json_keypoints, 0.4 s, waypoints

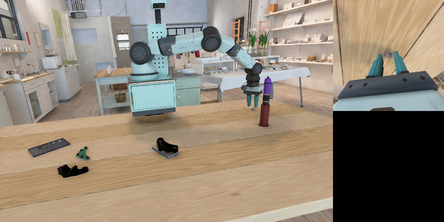R 85 612 38, -6 10 -99, -84 -55 0, 32. Camera 1149 -133 392, -94 18 -29, 20 98 -6
{"arm": {"points": [93.1, 599.5, 156.8, 107.1, 625.9, 37.7, 63.7, 597.4, 37.6]}}

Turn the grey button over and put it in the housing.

{"arm": {"points": [93.2, 599.4, 134.2, 107.2, 625.8, 15.1, 63.8, 597.4, 15.0]}}
